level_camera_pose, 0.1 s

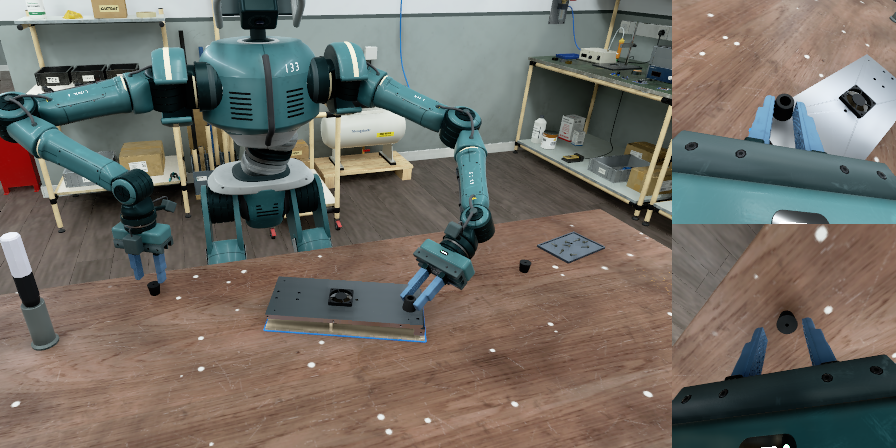R -401 607 909, 0 100 0, 97 0 -23, 44. L 154 575 783, -67 50 -55, -64 0 77, 24. Base. Camera 656, 0 47 89, 100 -1 0
R400652477500600500597500477044 L539644446433550445436500577024 B500500500

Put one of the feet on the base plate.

L539645446434550445436502577000
